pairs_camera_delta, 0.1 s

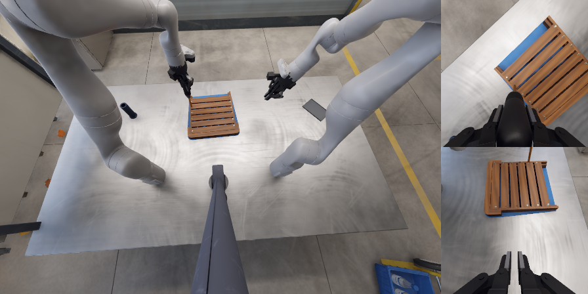R 248 -266 756, -43 35 84, -6 -93 36, 10. L -182 -317 755, 2 33 95, 80 57 -22, 35. Camera 800, 0 -36 -93

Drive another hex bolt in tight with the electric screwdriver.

R: position x=+0 y=+0 z=+0 grip=-1 | L: position x=+0 y=+2 z=+5 rotation rx=+0.4 ry=+0.1 rz=-0.1 grip=-12
